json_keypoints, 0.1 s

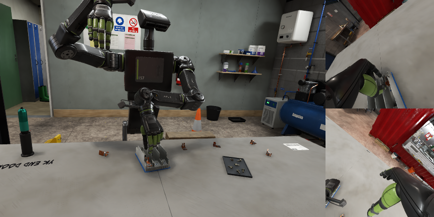R 515 -217 469, 0 0 -100, 100 0 0, 96, tips 15 -12 123, 21 106 124, 4 106 125, -13 107 122, -28 104 102. L 521 -60 79, -1 0 -100, -96 -26 1, 12, tips 15 -28 125, 15 -66 126, 6 -44 74, -10 -40 66, -21 -39 60. Base. Camera 1237 -176 441, -94 22 -25, 21 98 6
{"right": {"points": [515.6, -217.1, 588.5, 457.2, -216.8, 468.7, 573.2, -216.5, 468.3], "thumb": [14.9, -11.9, 123.1], "index": [21.1, 105.6, 124.2], "middle": [3.9, 106.2, 125.3], "ring": [-12.6, 106.7, 121.6], "little": [-28.2, 104.4, 102.2]}, "left": {"points": [521.2, -59.6, 199.5, 505.2, -63.9, 79.6, 535.9, -55.4, 79.4], "thumb": [15.0, -28.0, 124.5], "index": [14.9, -66.1, 125.9], "middle": [6.4, -43.5, 73.9], "ring": [-10.0, -40.1, 65.8], "little": [-21.5, -38.7, 59.9]}, "base": [0.0, 0.0, 0.000]}

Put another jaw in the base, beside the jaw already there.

{"right": {"points": [515.6, -217.1, 588.5, 457.2, -216.9, 468.7, 573.2, -216.6, 468.3]}, "left": {"points": [520.5, -58.3, 201.3, 504.3, -62.6, 81.4, 535.3, -54.1, 81.2], "thumb": [15.0, -27.6, 124.5], "index": [15.2, -66.7, 125.9], "middle": [6.3, -43.8, 73.5], "ring": [-10.0, -40.0, 65.8], "little": [-21.3, -38.6, 60.0]}, "base": [-0.1, 0.2, 0.000]}
